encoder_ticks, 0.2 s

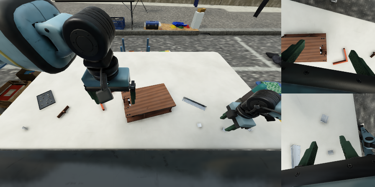R joints 73 83 -74 114 -103 72 -51, 366 -450 88, 0 0 -100, -99 12 0, 56. L joints 122 30 -84 122 105 -94 93, 356 86 319, 0 0 -100, 0 100 0, 110. Torso joints 455. Base. Camera 160 0 604, 62 0 -78, 0 -100 0
2879,2995,1202,3343,877,2870,1466,56,3440,2390,1089,3438,3239,976,3108,110,455,0,0,2048

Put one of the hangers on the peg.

2855,2986,1191,3311,864,2834,1481,56,3440,2390,1089,3438,3240,975,3108,110,455,0,0,2048
